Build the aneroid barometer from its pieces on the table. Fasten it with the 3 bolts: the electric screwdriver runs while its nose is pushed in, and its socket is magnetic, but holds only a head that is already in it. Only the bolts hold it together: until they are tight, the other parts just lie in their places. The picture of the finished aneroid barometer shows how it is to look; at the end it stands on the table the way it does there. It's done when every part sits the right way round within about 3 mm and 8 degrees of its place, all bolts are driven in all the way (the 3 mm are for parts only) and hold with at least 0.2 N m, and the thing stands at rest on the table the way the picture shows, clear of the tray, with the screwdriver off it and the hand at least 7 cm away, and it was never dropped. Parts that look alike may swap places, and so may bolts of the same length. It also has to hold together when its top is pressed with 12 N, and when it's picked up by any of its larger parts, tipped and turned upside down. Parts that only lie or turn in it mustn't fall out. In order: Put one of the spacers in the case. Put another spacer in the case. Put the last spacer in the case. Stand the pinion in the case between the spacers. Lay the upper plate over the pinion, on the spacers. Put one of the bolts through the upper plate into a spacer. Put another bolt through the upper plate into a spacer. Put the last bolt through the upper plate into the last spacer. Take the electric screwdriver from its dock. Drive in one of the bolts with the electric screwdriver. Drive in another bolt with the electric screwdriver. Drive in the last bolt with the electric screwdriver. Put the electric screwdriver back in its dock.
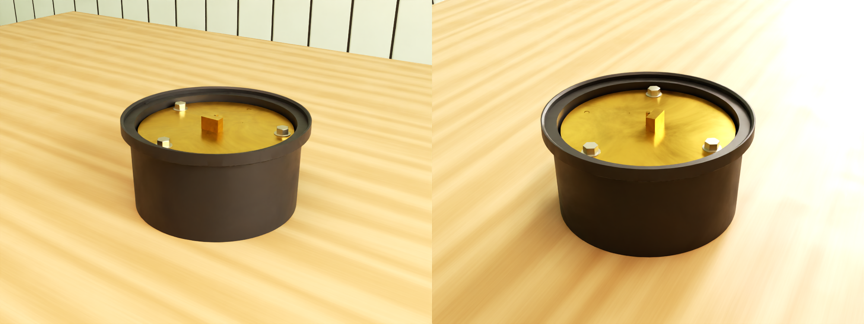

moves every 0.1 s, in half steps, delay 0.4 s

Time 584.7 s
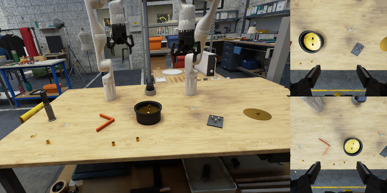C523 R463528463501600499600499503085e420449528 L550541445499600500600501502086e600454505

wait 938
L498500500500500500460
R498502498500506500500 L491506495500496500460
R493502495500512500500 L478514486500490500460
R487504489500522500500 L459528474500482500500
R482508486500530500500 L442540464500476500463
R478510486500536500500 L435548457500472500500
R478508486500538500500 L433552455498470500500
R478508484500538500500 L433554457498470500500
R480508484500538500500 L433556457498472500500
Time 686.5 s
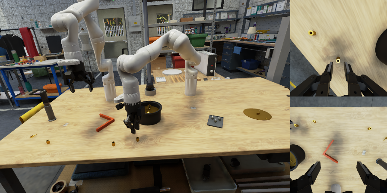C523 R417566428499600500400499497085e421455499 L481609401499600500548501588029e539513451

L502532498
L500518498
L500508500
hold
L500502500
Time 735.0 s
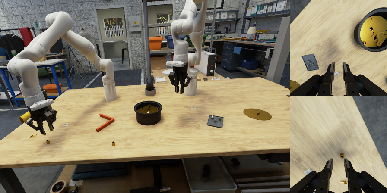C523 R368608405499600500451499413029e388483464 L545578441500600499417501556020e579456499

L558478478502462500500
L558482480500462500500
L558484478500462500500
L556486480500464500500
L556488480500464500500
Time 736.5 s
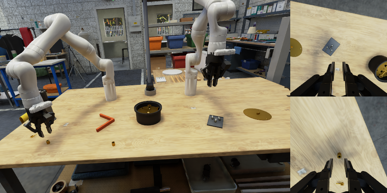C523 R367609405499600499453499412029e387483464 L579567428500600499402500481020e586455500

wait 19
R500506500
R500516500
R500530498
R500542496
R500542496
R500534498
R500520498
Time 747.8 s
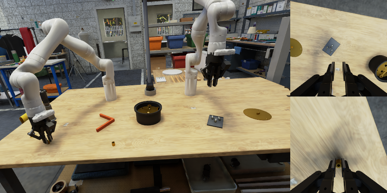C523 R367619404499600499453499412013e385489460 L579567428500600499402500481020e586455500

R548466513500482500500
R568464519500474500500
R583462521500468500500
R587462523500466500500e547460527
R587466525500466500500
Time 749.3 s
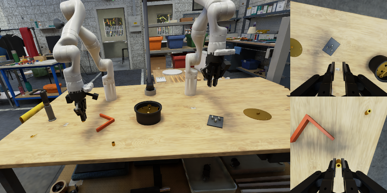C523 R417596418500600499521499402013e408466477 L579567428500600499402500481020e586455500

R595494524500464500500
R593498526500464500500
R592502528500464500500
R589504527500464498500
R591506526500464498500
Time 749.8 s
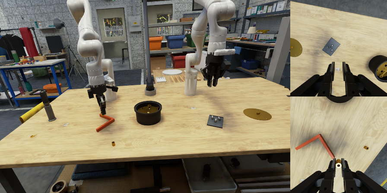C523 R441593424500600499552499414013e416464479 L579567428500600499402500481020e586455500

R591508524500464500500
R593510526500464500500
R591514526500464500500
R591516526500466500500
R581520525500468500500
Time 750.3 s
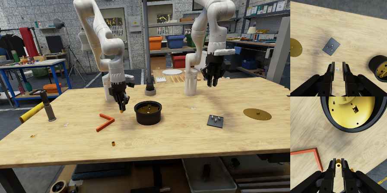C523 R465594431501600499577498436013e425466476 L579567428500600499402500481020e586455500

R570520519500472498500
R543524511500482498500
R523524506
R506516501
R500508500500500500500
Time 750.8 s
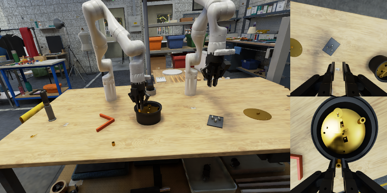C523 R487599436501600499593499462013e437471471 L579567428500600499402500481020e586455500

hold
R500502498
hold
R500500500
hold
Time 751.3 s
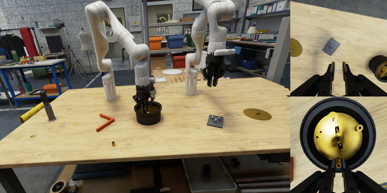C523 R490603437501600499594498465013e439473469 L579567428500600499402500481020e586455500

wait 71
R500502500
R498508500
R498512500
R498516500
R500514500
R500512500
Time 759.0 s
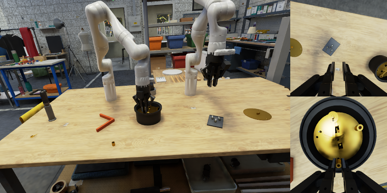C523 R490603437502600499594498465013e439474469 L579567428500600499402500481020e586455500

R502506498
R500504500
R500502500
hold
hold
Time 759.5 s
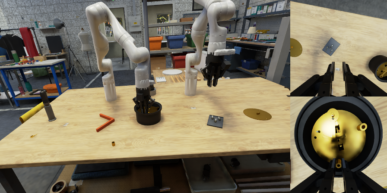C523 R490606437501600499594498465013e440475467 L579567428500600499402500481020e586455500

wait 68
R500500500500498502514
R500500500500498502506
R500500500500500500500
hold
R500500500
hold
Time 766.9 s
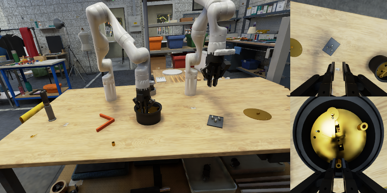C523 R490607437501600500594499466013e441475467 L579567428500600499402500481020e586455500

hold
hold
hold
hold
hold
hold
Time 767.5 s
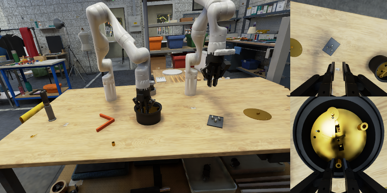C523 R490607437501600499594499466020e441475467 L579567428500600499402500481020e586455500

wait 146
R500496500
R500488500
R500478500
R498470498
R489468489500504500500
R479470474500510500509e485488512
R461480456500520500500
R449488437500528500500
R436498426502534500500
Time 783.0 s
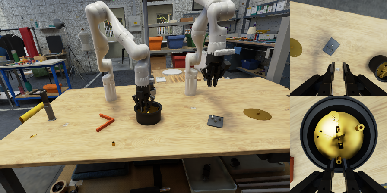C523 R489601436501600499594499465020e438473469 L579567428500600499402500481020e586455500

R434504425502534500500
R434510425500534500500
R436516426500532500500
R434522427500532500500
R436528428498532500500
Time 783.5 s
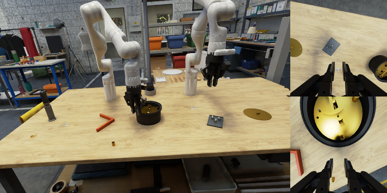C523 R477598423501600499584499445029e433473468 L579567428500600499402500481020e586455500

R438530432498532502500
R443530436500528502500
R457524452500520500500
R475516471498512500500
R493506487498506500500
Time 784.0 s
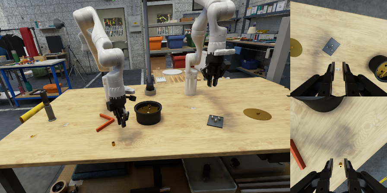C523 R459604402500600499561499421029e426482458 L579567428500600499402500481020e586455500

hold
hold
hold
hold
hold
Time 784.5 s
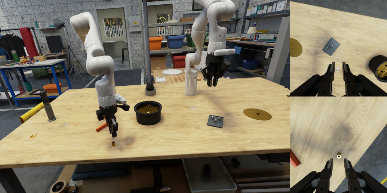C523 R452608395500600499552499415029e424486453 L579567428500600499402500481020e586455500

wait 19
R500508500
R500518498
R498536498
R500544498
R500542500
R500528498
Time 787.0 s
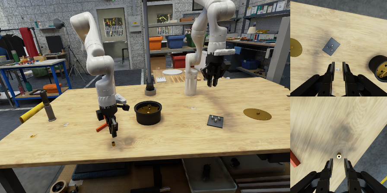C523 R453609395500600499552499415029e424487453 L579567428500600499402500481020e586455500

R500516498
R500510500
hold
R500500500
hold
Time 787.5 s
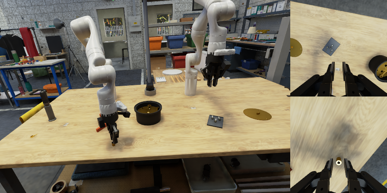C523 R452618394500600499552499415029e425492449 L579567428500600499402500481020e586455500

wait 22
R500500500500500500471
hold
hold
hold
hold
hold
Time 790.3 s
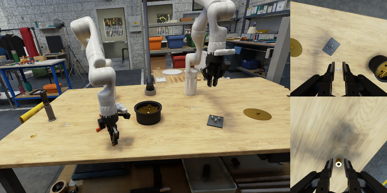C523 R452619395500600499552499415029e425492449 L579567428500600499402500481020e586455500

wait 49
R500496500
R500490500
R500480498
R502474502
R505468510500504500500
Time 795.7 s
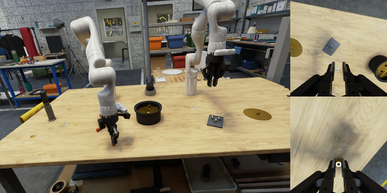C523 R452619395500600499552499415013e425492449 L579567428500600499402500481020e586455500

R510462521500510500500
R520452540500520500500
R528448557500526500500
R535446567500530500500
R536450571502534500500
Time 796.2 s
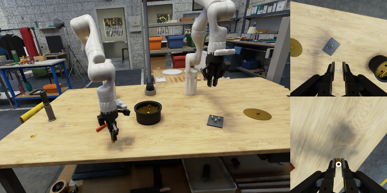C523 R453612396500600499550499414013e425487453 L579567428500600499402500481020e586455500

R536456573502534500500
R538462574502534500500
R538468574500536500500
R536474575500536500500
R536484577502536500500
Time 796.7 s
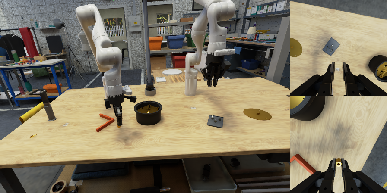C523 R462599412500600499526499403014e431473468 L579567428500600499402500481020e586455500

R536490577502536500500
R536498577500536500500
R538504576500534500500
R536512577500534500500
R534520573500534500500
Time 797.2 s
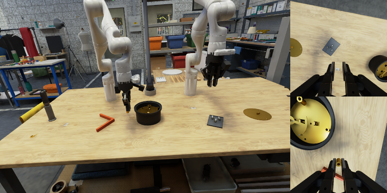C523 R472592433500600499493499400014e437464482 L579567428500600499402500481020e586455500

R531524563500530500500
R525528550500524500500
R515526531500514500500
R505524513
R500514504500502498500
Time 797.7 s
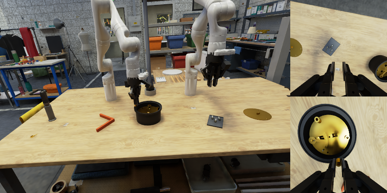C523 R482595453500600499462499408014e444460492 L579567428500600499402500481020e586455500

R500508502
hold
hold
hold
hold
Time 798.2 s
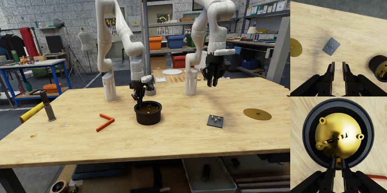C523 R485601458500600499453499412014e447461492 L579567428500600499402500481020e586455500

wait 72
R500502500
R500506500
R500512502500500502500
R500514502
R500516500
R500514500
R500512500
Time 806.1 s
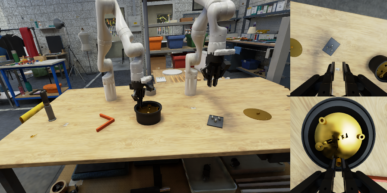C523 R485602458500600499453499412014e448462491 L579567428500600499402500481020e586455500

R500506500
R498504500
hold
hold
hold
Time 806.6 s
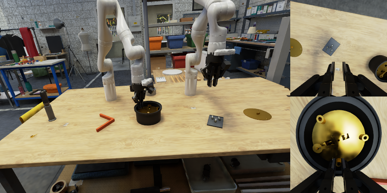C523 R485606458500600499453499412014e450463489 L579567428500600499402500481020e586455500

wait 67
R500502500500500500514
R500502500500500500506
hold
hold
hold
hold
hold
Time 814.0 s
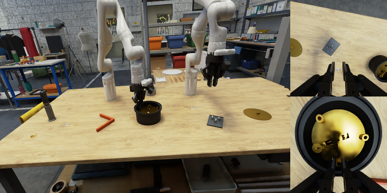C523 R485606458499600499453499412021e450463489 L579567428500600499402500481020e586455500

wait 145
R500498500
R500494500
R500486500
R500476500
R498468500
R486468498500496502500e486486522
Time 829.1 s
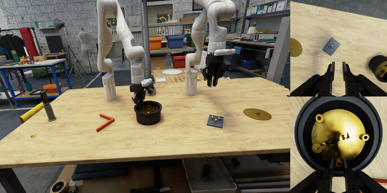C523 R485606458499600499453499412020e450463489 L579567428500600499402500481020e586455500

R467474493500490504503
R440484486503482506503
R418490483505476506503
R405496480505474508495
R405498480503472508500
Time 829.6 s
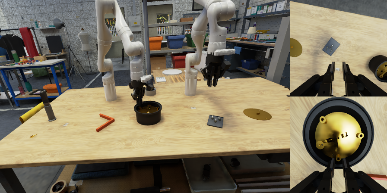C523 R483599458499600499455498411020e446460494 L579567428500600499402500481020e586455500

R405498478503472508500
R403498478501472508505
R401500480501472510500
R403500480501472510500
R403502478501474510500
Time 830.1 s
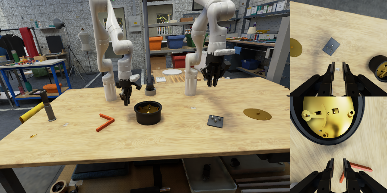C523 R460597453493600500477499403023e435458493 L579567428500600499402500481020e586455500

R401504480499474510500
R401504480499472508500
R404504482499472508500
R405506480499474510500
R405508480497474510500
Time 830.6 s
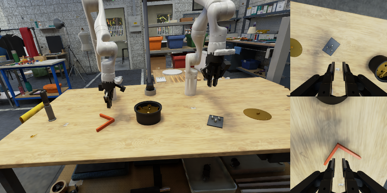C523 R434597447485599499502499400018e426457492 L579567428500600499402500481020e586455500

R405508478497472508500
R403510480497472508500
R403510480497472508500
R403510480497474508500
R405510478495474509500
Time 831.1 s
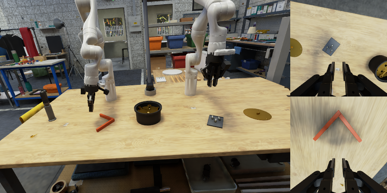C523 R408598442479597493528499404018e417458491 L579567428500600499402500481020e586455500

R405514478495472509500
R405516480495472507500
R405516480495472507500
R407514478493474507500
R407516478493474507500
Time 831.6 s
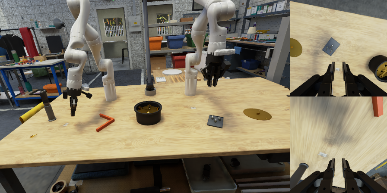C523 R382601436474595484551500414018e406460489 L579567428500600499402500481020e586455500

R407518478493472507500
R407520480493472507500
R411520479492474505500
R422518484494478505500
R445512490496486502500
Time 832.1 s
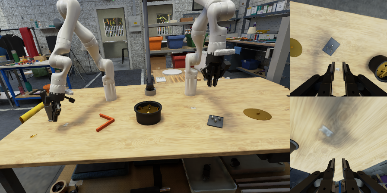C523 R357606430474593474571500430018e390464488 L579567428500600499402500481020e586455500

R471506491496492500500
R487502495
hold
hold
hold
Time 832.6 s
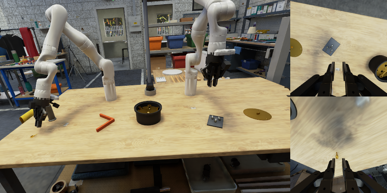C523 R338610425477591465583500445018e372471492 L579567428500600499402500481020e586455500

hold
hold
hold
hold
hold
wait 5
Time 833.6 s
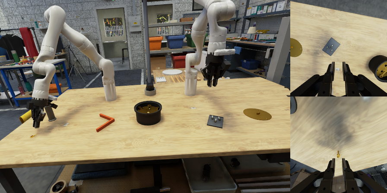C523 R337610425477590464584499445018e371471492 L579567428500600499402500481020e586455500

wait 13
R500502500
R498510498
R495522494500498500500
R493534493
R493540491500498502500
R495536492
R495526494
R496514498500500500500
R502508500
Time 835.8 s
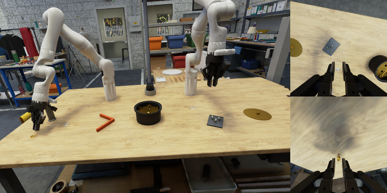C523 R336616424477590464584499446018e371474488 L579567428500600499402500481020e586455500

R498500500
hold
hold
hold
R500500500
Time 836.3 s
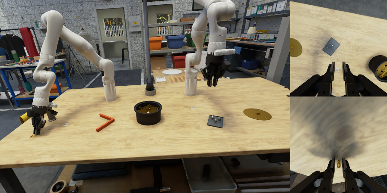C523 R335621423477590464585500447018e372477480 L579567428500600499402500481020e586455500

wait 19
R500500500500500500482
hold
hold
hold
hold
hold
hold
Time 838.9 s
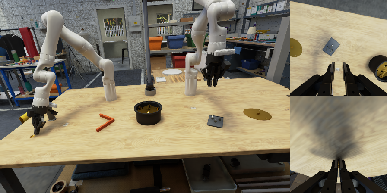C523 R335621423477590464585500447002e372477480 L579567428500600499402500481020e586455500

hold
hold
hold
hold
hold
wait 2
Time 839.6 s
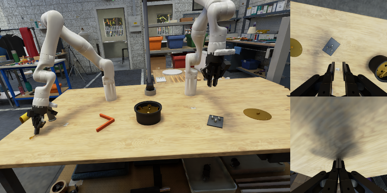C523 R335621423477590464585500447000e372477480 L579567428500600499402500481020e586455500

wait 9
R500500500500500500518
hold
hold
hold
hold
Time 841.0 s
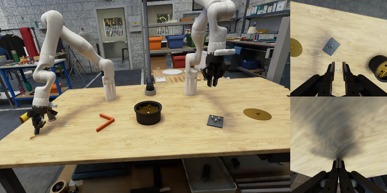C523 R335621423477590464585500447000e372477480 L579567428500600499402500481020e586455500

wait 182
R500498500
R500494500
R500486500
R500478500
R500476498502498500500
R500478496506496497500e459500547
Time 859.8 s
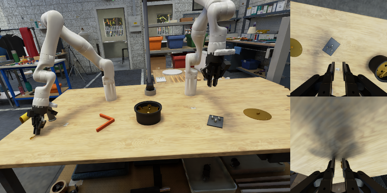C523 R335621423477591464585500447018e372477481 L579567428500600499402500481020e586455500

R497480492509494493503
R497482488513492491500e433524547
R497488486517492488500
R500490484519490488495
R497494486521488488500
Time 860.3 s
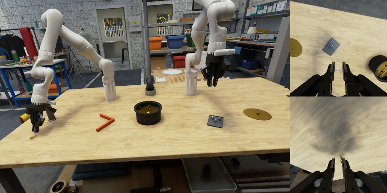C523 R335615422479592466586501448018e364476491 L579567428500600499402500481020e586455500

R498494482521488488500
R496496482523488487506
R498496480523488489500
R498498482523488489500
R500500486519490492500
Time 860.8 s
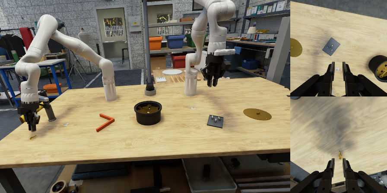C523 R334612419489597478589500455021e353483495 L579567428500600499402500481020e586455500

R497502492513494495500
hold
hold
hold
hold
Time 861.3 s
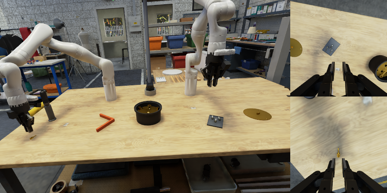C523 R333611414500600498594499465017e348496484 L579567428500600499402500481020e586455500

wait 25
R500502500
R500512500
R500524500
R500538500
R500542498
